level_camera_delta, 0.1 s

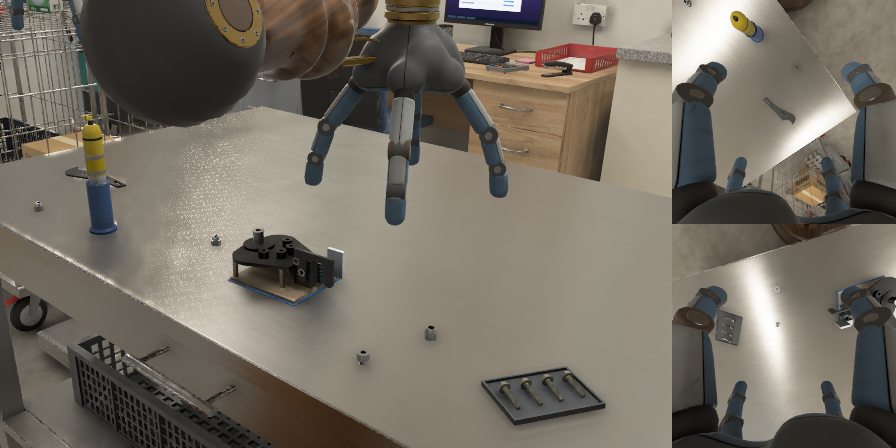R 84 268 812, 0 100 -1, 17 1 98, 195, tips 0 -110 179, 109 0 179, 0 109 179, -109 0 179. L -512 158 1322, 0 100 -1, -64 -1 -77, 195, tips 0 110 179, 110 0 179, 0 -110 179, -110 0 179. Base. Camera 488, 0 37 93, 100 -1 0

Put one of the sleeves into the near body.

R500533500500500500500 L500533500500500500500 B500500500
